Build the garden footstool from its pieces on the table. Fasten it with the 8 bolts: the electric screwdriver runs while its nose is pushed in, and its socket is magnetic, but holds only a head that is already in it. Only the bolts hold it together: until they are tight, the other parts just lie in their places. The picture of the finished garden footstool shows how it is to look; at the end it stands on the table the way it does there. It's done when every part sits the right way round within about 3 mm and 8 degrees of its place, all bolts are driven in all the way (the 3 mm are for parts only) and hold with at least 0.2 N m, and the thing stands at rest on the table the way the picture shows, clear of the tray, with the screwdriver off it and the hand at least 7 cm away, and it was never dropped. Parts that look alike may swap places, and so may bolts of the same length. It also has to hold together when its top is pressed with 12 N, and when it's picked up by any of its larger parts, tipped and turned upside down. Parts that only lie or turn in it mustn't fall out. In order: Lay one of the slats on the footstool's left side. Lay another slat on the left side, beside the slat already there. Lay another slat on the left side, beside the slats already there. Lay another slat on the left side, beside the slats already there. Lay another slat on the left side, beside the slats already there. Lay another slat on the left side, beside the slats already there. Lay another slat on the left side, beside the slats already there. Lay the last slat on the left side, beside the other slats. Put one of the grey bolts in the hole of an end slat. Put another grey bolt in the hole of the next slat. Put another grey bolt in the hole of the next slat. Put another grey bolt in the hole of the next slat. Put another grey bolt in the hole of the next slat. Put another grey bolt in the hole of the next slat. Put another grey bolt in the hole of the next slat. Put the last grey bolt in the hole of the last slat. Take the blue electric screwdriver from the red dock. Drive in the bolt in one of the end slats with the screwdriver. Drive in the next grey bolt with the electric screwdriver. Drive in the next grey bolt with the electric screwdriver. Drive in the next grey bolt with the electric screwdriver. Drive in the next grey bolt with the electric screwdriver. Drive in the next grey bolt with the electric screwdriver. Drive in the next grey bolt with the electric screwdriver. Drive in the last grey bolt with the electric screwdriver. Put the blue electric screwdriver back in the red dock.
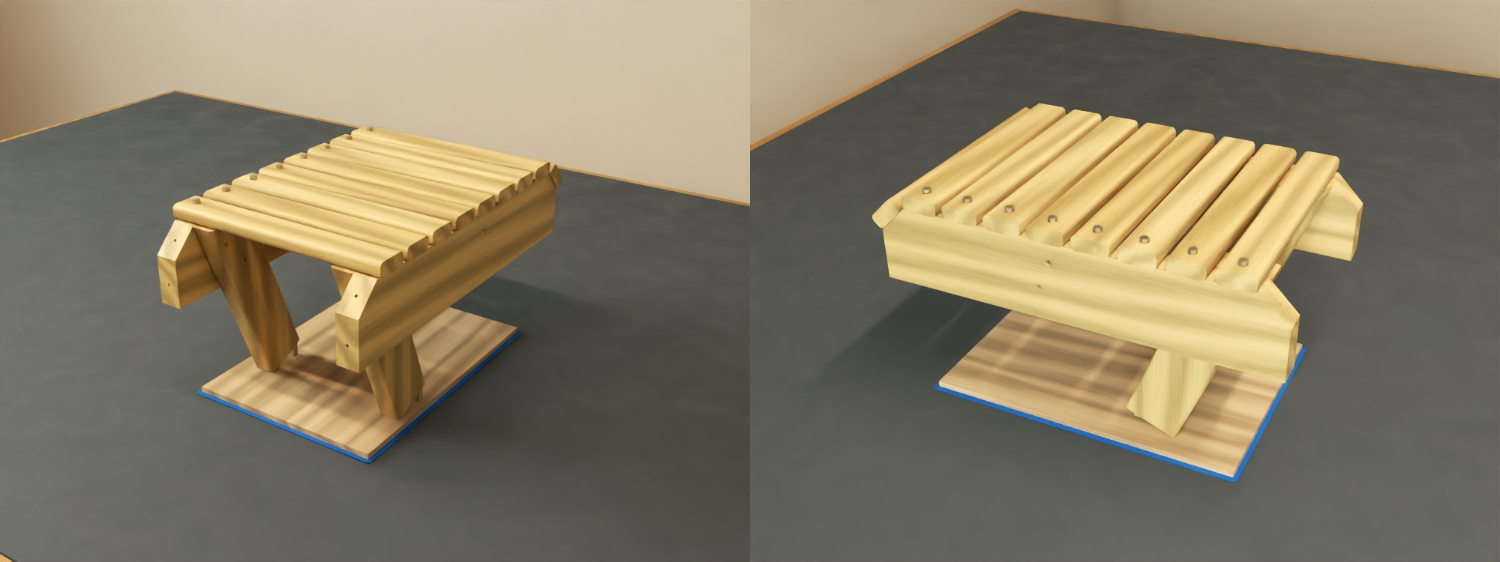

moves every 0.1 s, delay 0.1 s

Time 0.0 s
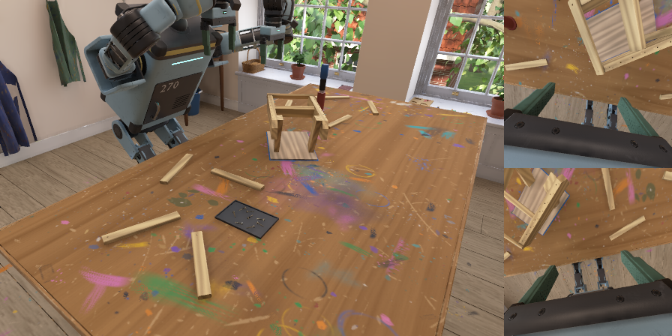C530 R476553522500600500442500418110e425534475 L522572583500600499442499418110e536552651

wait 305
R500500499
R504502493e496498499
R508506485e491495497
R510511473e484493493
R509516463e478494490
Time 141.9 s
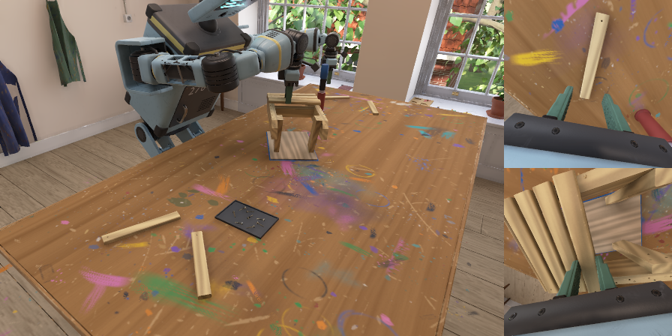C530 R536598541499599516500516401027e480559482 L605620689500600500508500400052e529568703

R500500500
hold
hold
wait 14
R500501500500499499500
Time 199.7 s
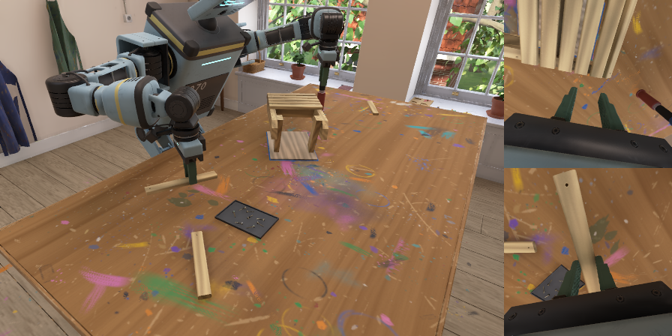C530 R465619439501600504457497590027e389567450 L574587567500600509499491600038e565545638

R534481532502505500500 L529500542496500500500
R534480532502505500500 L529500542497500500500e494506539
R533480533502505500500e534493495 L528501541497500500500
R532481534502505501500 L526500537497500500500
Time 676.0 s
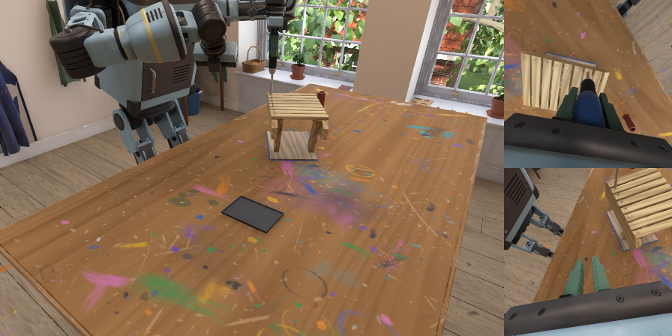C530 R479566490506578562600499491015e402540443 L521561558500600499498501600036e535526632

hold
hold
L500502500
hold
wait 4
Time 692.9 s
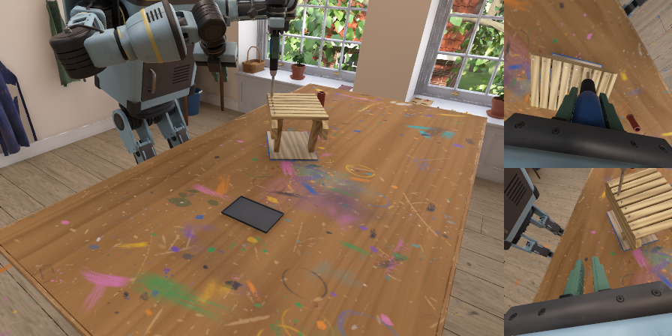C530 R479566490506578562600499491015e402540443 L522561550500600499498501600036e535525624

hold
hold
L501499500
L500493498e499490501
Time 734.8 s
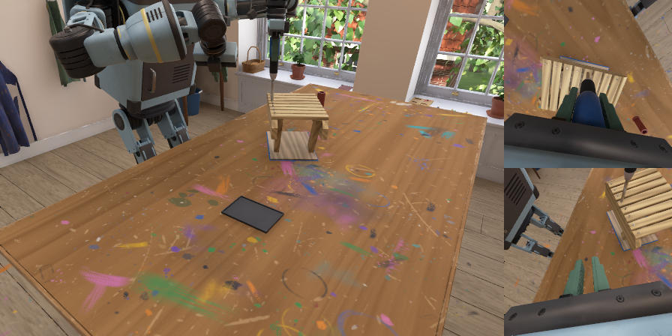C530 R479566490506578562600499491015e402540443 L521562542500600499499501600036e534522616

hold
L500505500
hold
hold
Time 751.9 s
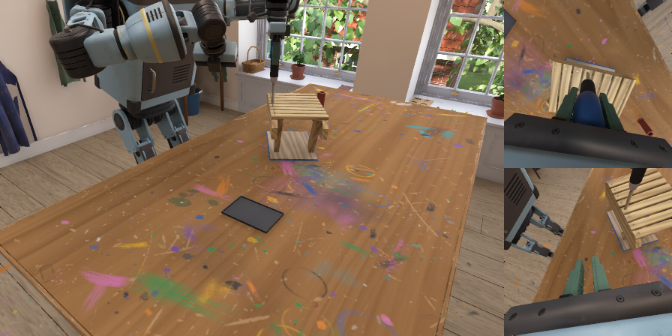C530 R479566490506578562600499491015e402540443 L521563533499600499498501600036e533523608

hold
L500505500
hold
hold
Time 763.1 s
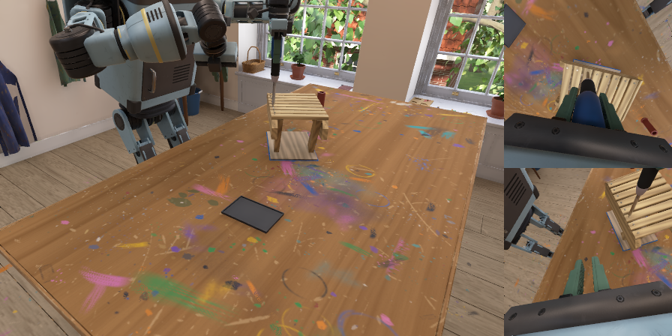C530 R479566490506578562600500491015e402540443 L521560525499600500498500600036e531527598

L499500500e500491503
L500500500
L500503500e501494502
L500499500e500500500
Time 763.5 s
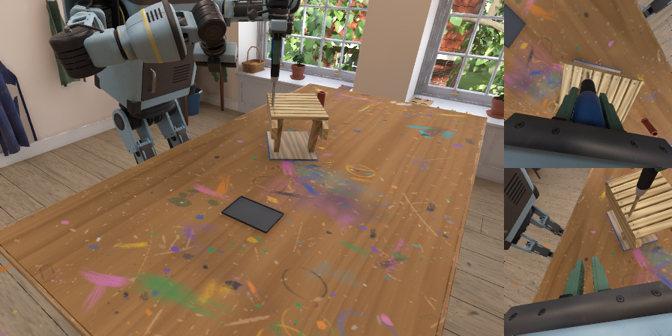C530 R479566490506578562600499491015e402540443 L521561524499600499498501600036e531524599

hold
hold
hold
hold
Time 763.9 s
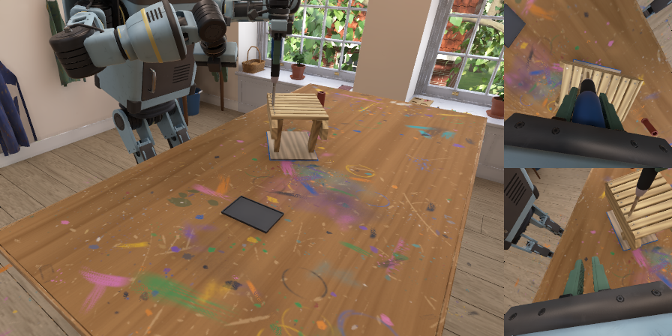C530 R479566490506578562600499491015e402540443 L521560525499600499498501600036e531525599

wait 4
L499500500
L499501500e500497501
L499502500e500494502
L500502500500500501500
L500503500e500496502
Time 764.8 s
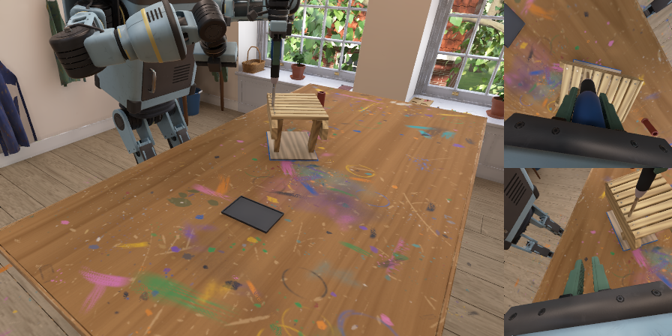C530 R479566490506578562600499491015e402539443 L521561524500600499498501600036e531524599

L500504500
hold
hold
hold
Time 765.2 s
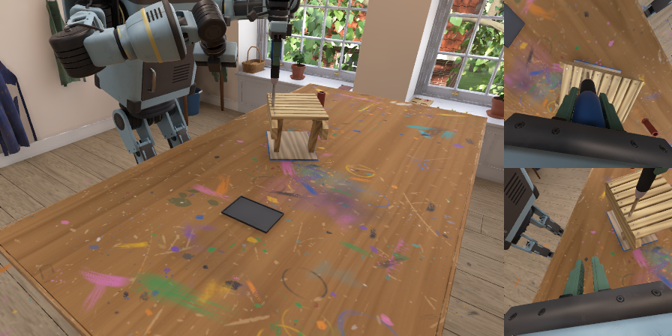C530 R479566490506578562600500491015e402540443 L521561524499600499498501600036e531522600

hold
hold
hold
hold
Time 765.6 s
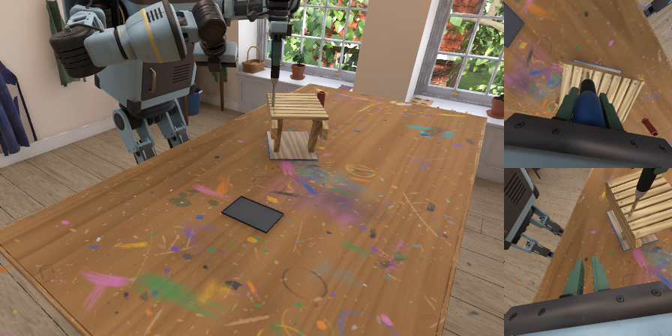C530 R479566490506578562600499491015e402539443 L521561524499600500498500600036e531522600

hold
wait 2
L499503500
L499504500
L499505500
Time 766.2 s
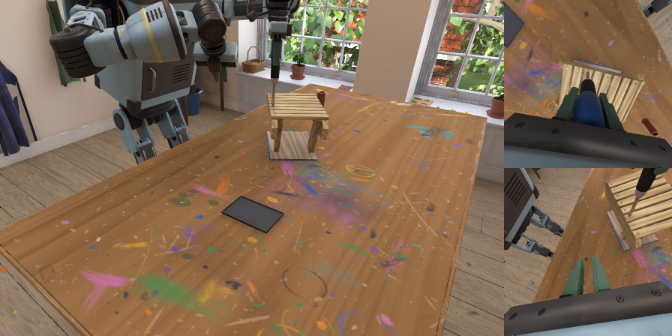C530 R479566490506578562600499491015e402539443 L521562524500600500498500600036e531523600

L499505500
L499505500
hold
L500505500
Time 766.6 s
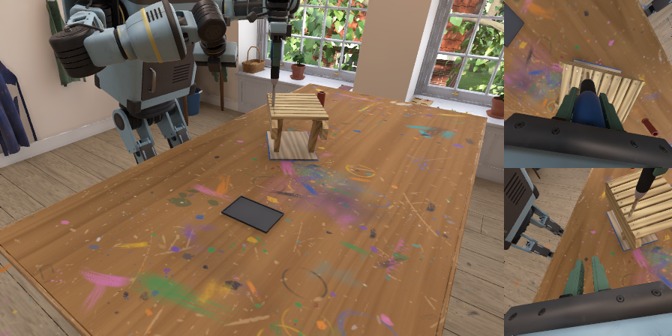C530 R479566490506578562600499491015e402539443 L521562524500600500498500600036e531523600

hold
L499505500
L499505500
hold
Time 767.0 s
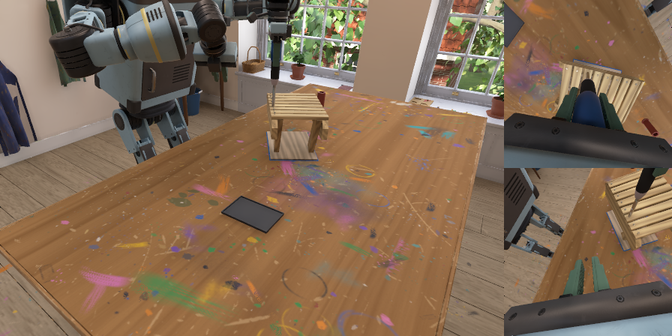C530 R479566490506578562600499491015e402539443 L521562524500600500498500600036e531523600

L499506500
hold
hold
hold
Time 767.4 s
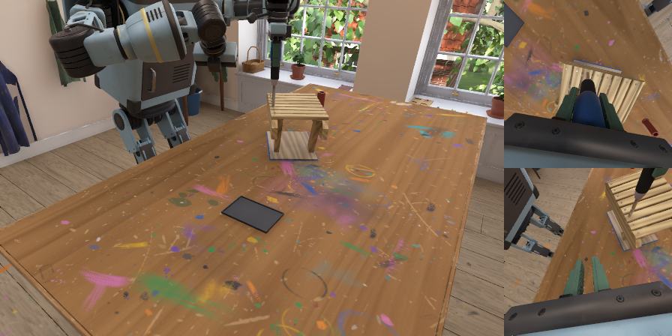C530 R479566490506578562600499491015e402539443 L521563525500600499498501600036e531523600

hold
hold
L500506500
hold
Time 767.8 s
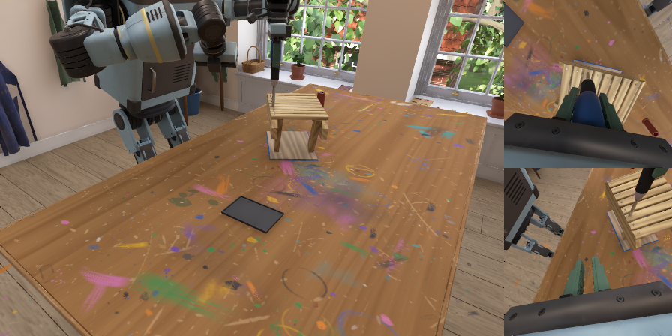C530 R479566490506578562600499491015e402539443 L521563525500600499498501600036e531523600

hold
hold
hold
hold
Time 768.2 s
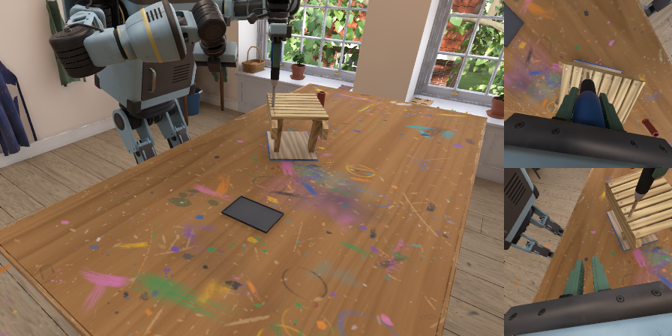C530 R479566490506578562600499491015e402539443 L521563524500600500498500600036e531523600

hold
L499506500
hold
hold
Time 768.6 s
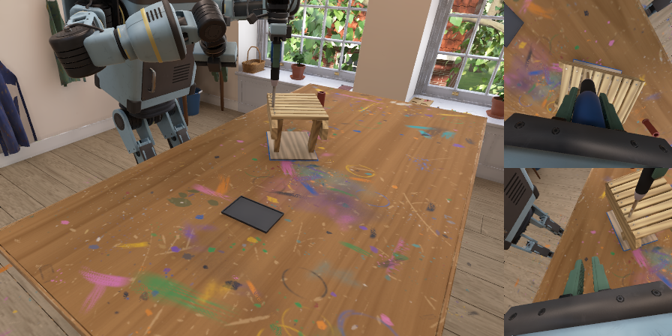C530 R479566490506578562600499491015e402539443 L521563525500600499498501600036e531523600

hold
hold
hold
L499506500
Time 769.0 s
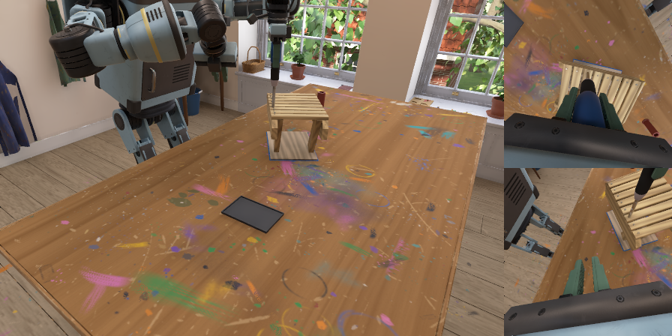C530 R479566490506578562600499491015e402539443 L521563525500600499498501600036e531523600

hold
hold
hold
hold
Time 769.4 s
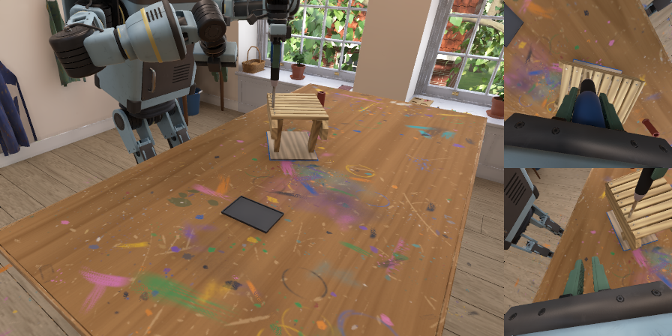C530 R479566490506578562600499491015e402539443 L521563525500600499498501600036e531524600

L500506500
hold
hold
hold
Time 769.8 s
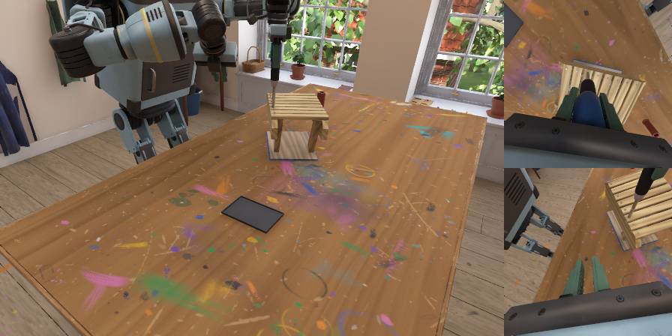C530 R479566490506578562600499491015e402539443 L521564525500600499498501600036e531524600

hold
L499506500
hold
hold
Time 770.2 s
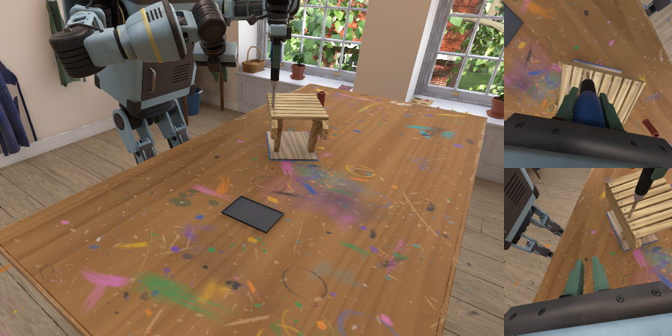C530 R479566490506578562600499491015e402539443 L521564525500600499498501600036e531524600

hold
hold
hold
hold
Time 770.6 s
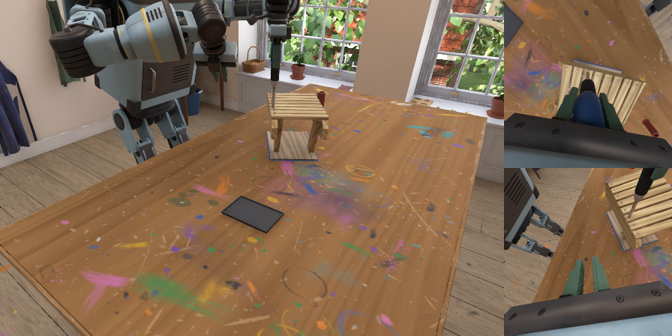C530 R479566490506578562600499491015e402539443 L521564525500600499498501600036e531524600

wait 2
Le490573480
hold
L502506501
L502500501
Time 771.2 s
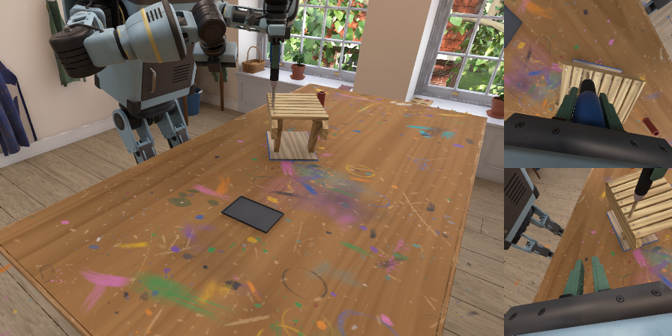C530 R479566490506578562600499491015e402540443 L521564524500600500498500600036e528541594

L500494501e502493501
L500491501500500501500
L500488500e501488500
L499489497
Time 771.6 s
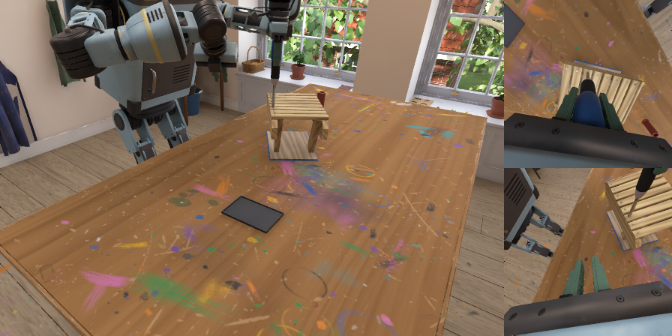C530 R479566490506578562600499491015e402540443 L522560525498600499498501600036e529538595

L499494494e499488497
L500498490
L501498488e497489492
L501499487e497488492
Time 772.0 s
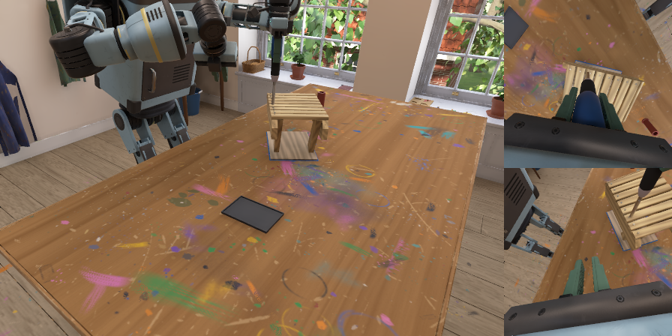C530 R479566490506578562600499491015e402539443 L521559521498600500498500600036e528533592

L501498487
L500500490e497492493
L500501494
hold
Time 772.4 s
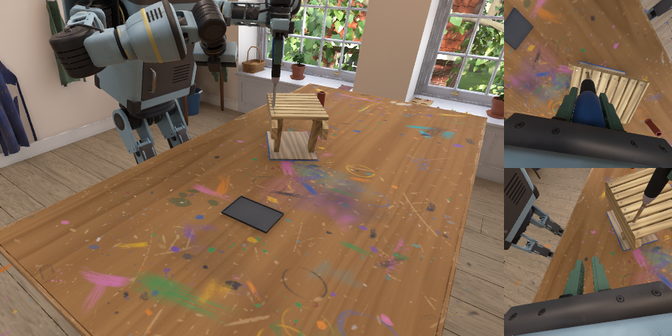C530 R479566490506578562600499491015e402539443 L522559516498600500498500600036e527530589

hold
L500499500
hold
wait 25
Le501496501
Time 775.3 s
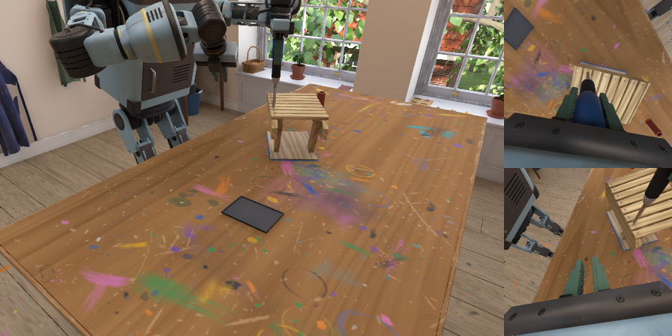C530 R479566490506578562600499491015e402540443 L522559516498600500498500600036e527530589

L500500499
L500500499e501494502
L499501500
Le501493503
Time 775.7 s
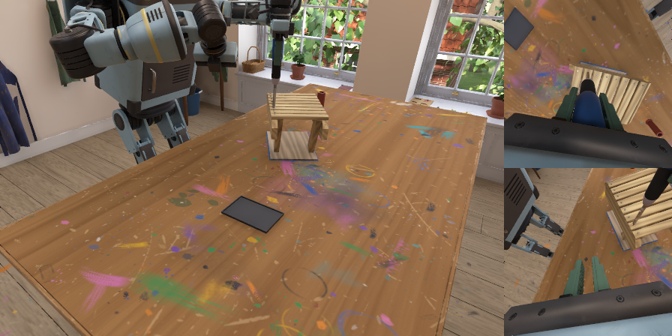C530 R479566490506578562600499491015e402540443 L522560516498600500498500600036e527528590

L500500500
L500500500e500493502
L499502500
L500501500e501493503
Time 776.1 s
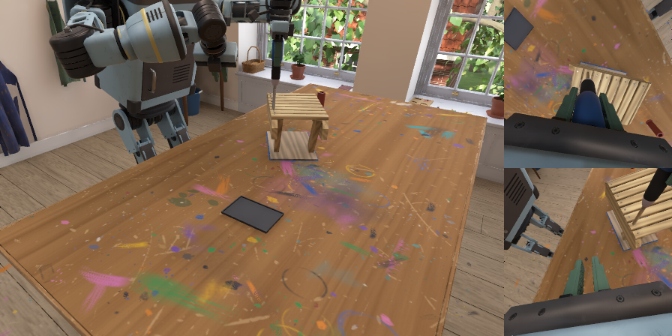C530 R479566490506578562600499491015e402539443 L521560516498600499498500600036e527525590

hold
L500499500e500503499
hold
hold
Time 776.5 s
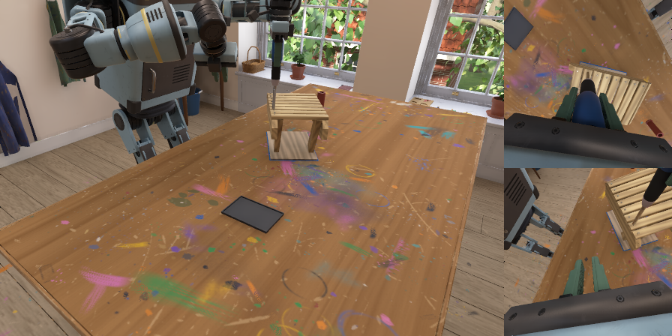C530 R479566490506578562600499491015e402540443 L522560516498600500498500600036e527525591

hold
hold
hold
hold
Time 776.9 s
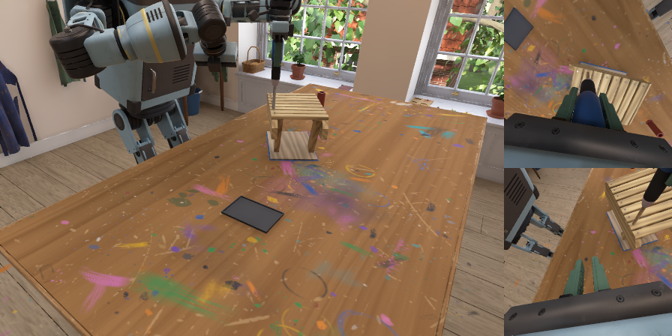C530 R479566490506578562600499491015e402540443 L521560516498600500498500600036e527525590

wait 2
L500498501
Le500493502
hold
L500498500e500492502
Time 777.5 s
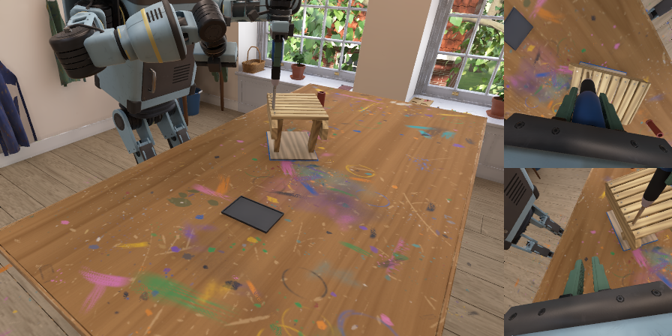C530 R479566490506578562600499491015e402539443 L522560516498600499498501600036e527524591

hold
hold
L500500500
hold
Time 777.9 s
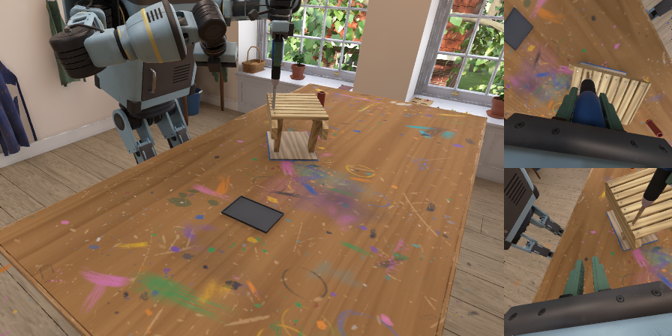C530 R479566490506578562600499491015e402540443 L522560516498600500498500600036e528523591

hold
L500500500
L500501500
L500502500
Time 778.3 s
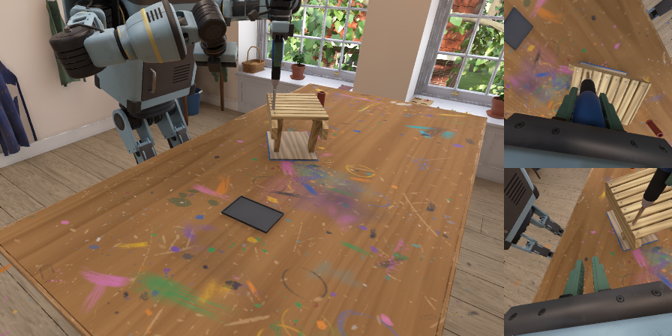C530 R479566490506578562600499491015e402540443 L522560516498600500498500600036e528523591

L500499500
hold
hold
hold
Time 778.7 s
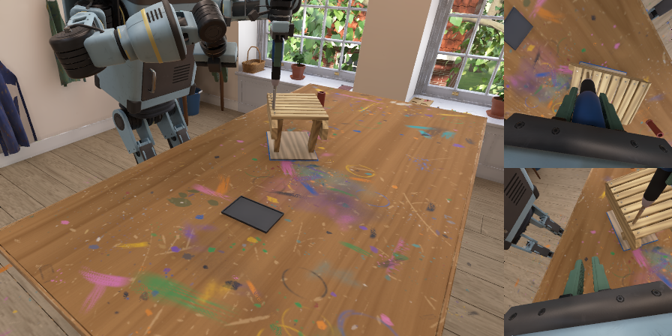C530 R479566490506578562600500491015e402540443 L522560516498600500498500600036e528523591

hold
hold
hold
hold
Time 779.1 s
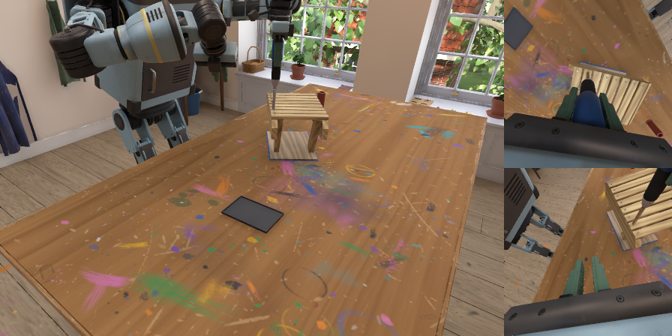C530 R479566490506578562600499491015e402540443 L522560516498600500498500600036e528523591

hold
L499500499
L499501499
L500503499
L500504500
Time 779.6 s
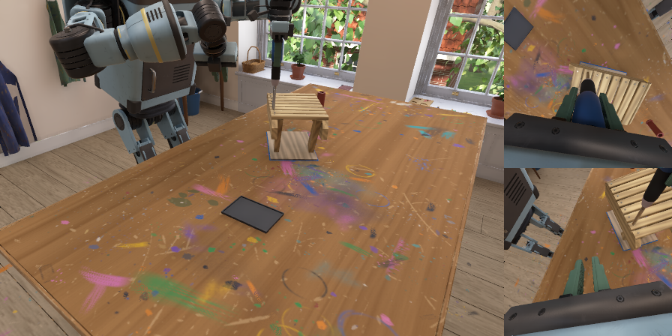C530 R479566490506578562600499491015e402540443 L521560516498600500498500600036e527523591

L500505500500501500500
hold
L500504499
hold
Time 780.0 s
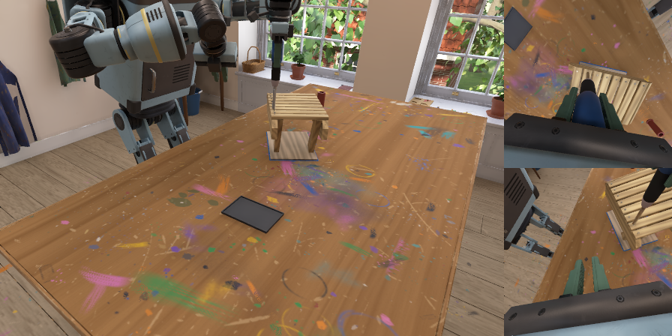C530 R479566490506578562600499491015e402540443 L522561516499600500499500600036e527523591

hold
hold
hold
hold
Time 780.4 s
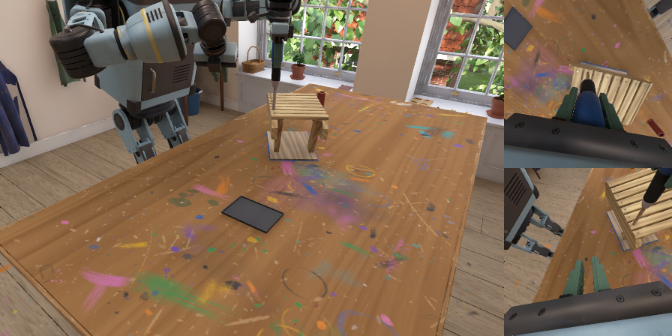C530 R479566490506578562600499491015e402540443 L522561516499600500499500600036e527523591

hold
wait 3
L499503500
L499505500
hold
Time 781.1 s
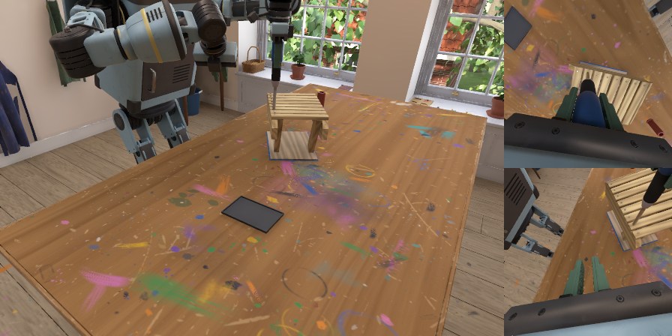C530 R479566490506578562600499491015e402540443 L522562516499600500499500600036e527523591

hold
L500504500
L500505500
hold
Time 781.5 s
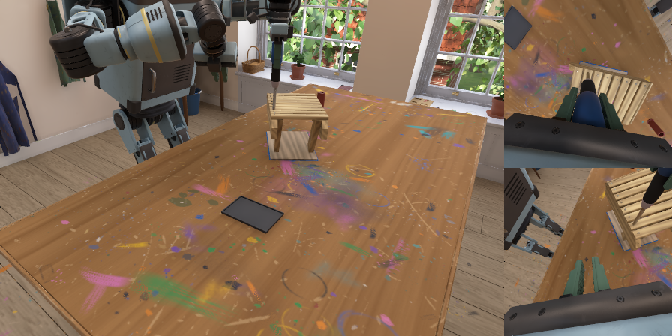C530 R479566490506578562600499491015e402540443 L522562516499600500499500600036e527524591

L499505500
hold
hold
L500505499
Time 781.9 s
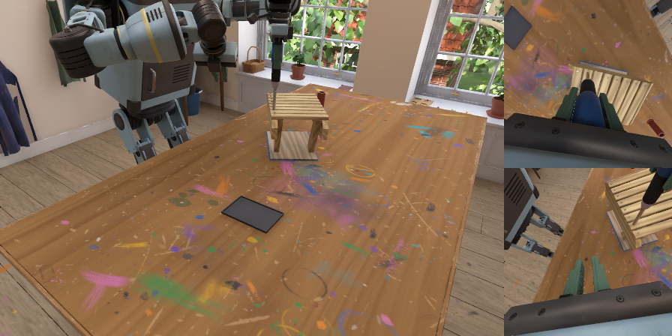C530 R479566490506578562600499491015e402540443 L522562516499600500499500600036e528524591

hold
L499505500
L499505500
hold
